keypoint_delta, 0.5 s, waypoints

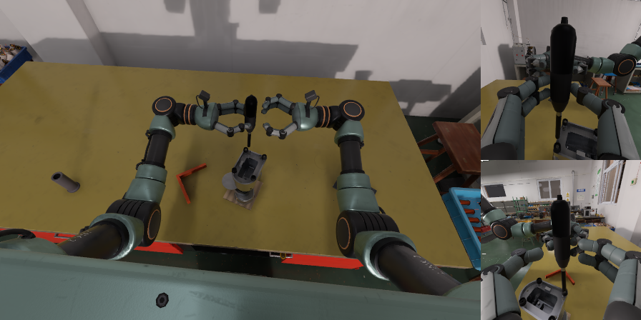R 64 436 421, -100 0 -1, -1 0 100, 48, tips 0 -33 130, 12 32 130, -12 32 131. L 24 451 423, 99 -1 -13, -13 0 -99, 26, tips 0 21 144, 12 -22 146, -12 -22 146. Base. Camera 799, 1 84 54, 100 -1 0

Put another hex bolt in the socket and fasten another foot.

R510501499501498496501498505i500500500m500500500 L510498499503502514499502485t500479492i500517495m500519494 B500454499
